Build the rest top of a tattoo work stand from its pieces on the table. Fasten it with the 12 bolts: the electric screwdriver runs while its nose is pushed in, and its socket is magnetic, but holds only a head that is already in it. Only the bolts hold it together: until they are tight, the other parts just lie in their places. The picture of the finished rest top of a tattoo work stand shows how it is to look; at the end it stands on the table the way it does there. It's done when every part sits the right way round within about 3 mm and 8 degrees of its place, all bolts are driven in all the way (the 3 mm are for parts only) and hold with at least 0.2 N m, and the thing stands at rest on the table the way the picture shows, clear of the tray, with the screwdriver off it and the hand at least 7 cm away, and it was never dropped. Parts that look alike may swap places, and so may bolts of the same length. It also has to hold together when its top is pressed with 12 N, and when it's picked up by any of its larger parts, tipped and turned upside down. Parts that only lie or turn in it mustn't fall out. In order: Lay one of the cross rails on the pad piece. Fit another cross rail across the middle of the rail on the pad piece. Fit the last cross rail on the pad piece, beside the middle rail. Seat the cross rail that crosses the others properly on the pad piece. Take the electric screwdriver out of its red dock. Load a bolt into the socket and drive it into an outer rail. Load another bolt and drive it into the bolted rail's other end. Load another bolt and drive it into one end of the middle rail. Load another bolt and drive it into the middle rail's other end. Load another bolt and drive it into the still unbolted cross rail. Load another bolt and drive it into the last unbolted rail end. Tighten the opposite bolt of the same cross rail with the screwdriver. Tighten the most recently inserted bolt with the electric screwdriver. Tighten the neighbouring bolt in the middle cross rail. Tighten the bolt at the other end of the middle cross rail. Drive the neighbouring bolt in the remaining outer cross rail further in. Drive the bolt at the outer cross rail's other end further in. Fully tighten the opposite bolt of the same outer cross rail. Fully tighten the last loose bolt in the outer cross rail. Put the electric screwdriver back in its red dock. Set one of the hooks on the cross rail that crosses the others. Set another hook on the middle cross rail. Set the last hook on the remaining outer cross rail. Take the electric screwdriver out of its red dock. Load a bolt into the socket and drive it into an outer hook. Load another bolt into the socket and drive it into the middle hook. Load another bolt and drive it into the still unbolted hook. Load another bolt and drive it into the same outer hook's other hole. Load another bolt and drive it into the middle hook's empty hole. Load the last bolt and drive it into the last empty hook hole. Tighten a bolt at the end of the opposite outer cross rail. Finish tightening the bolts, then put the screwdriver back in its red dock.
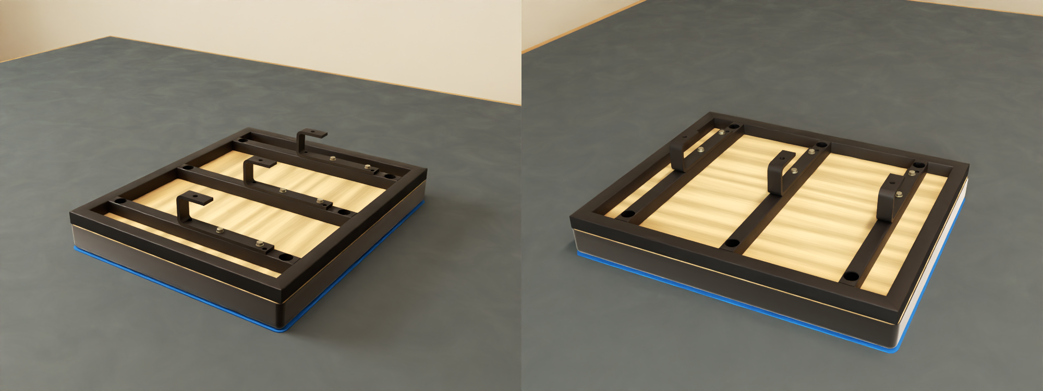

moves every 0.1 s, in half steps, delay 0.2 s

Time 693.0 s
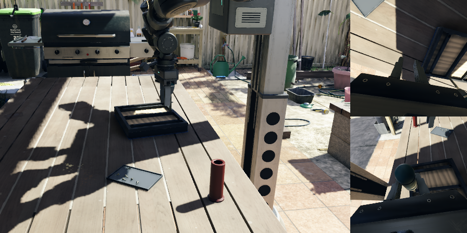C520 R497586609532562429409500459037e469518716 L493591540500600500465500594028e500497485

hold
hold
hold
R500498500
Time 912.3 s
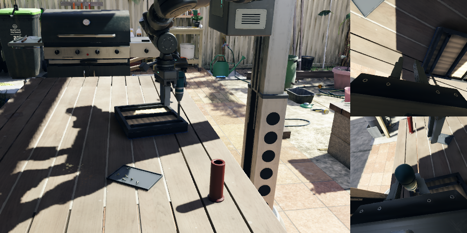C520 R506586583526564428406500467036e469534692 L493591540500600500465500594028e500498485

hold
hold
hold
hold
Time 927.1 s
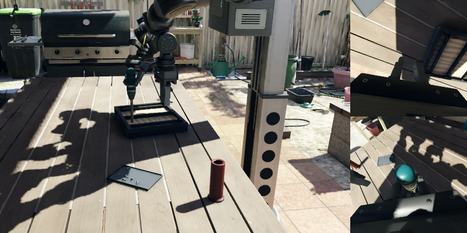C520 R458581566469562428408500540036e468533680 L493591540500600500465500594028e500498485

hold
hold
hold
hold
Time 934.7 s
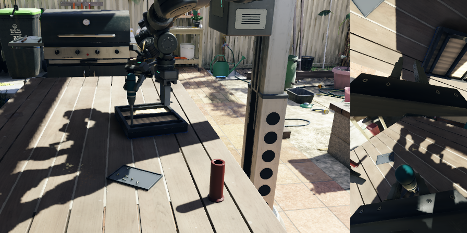C520 R458586566469561428408499539036e470536681 L493591540500600500465500594028e500498485

hold
R500502502
R502500500
hold
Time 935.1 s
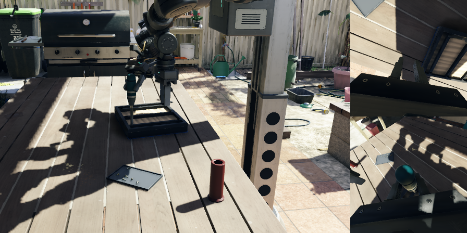C520 R458586566468561428408499539036e470536680 L493591540500600500465500594028e500498485

hold
hold
R502500502
hold
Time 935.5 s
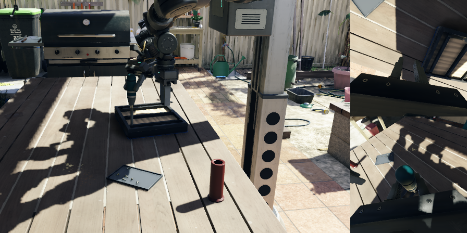C520 R458586566468562428408499540036e470536680 L493591540500600500465500594028e500498485

hold
R502502500
hold
hold
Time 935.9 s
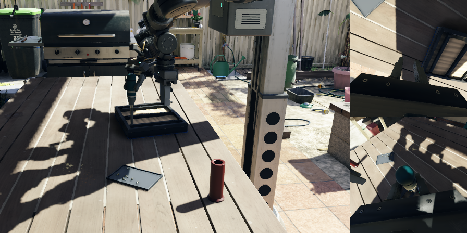C520 R458586566469562428408499539036e470535681 L493591540500600500465500594028e500498485

hold
R500502500
R500500500
R502498500
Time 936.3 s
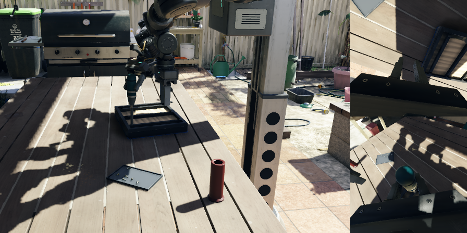C520 R458586566468562428408498539036e470536680 L493591540500600500465500594028e500498485

hold
hold
hold
hold
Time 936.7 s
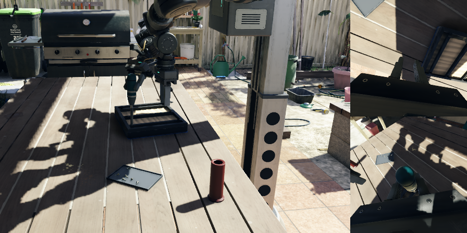C520 R458585566468562428408499539036e470535680 L493591540500600500465500594028e500498485

hold
hold
hold
hold
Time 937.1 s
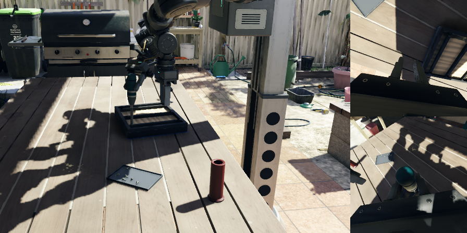C520 R458585566468562428408498539036e470535680 L493591540500600500465500594028e500498485

hold
R500500500
R500498500
R500496500
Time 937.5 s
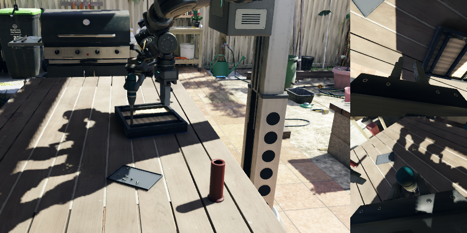C520 R458585566468561428408498539036e470535680 L493591540500600500465500594028e500498485

hold
hold
hold
hold
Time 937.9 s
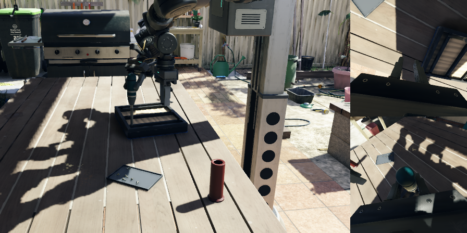C520 R458585566469562428408499539036e469535680 L493591540500600500465500594028e500498485

hold
hold
hold
hold
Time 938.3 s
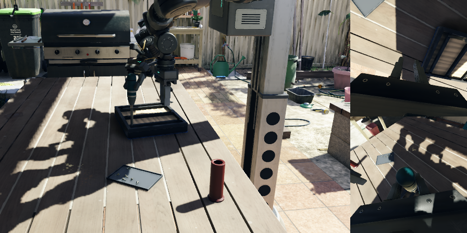C520 R458585566468562428408498539036e469535680 L493591540500600500465500594028e500498485

hold
hold
hold
hold
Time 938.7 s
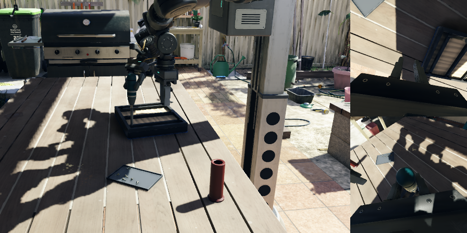C520 R458585566469562428408499539036e469535680 L493591540500600500465500594028e500498485

hold
hold
hold
hold
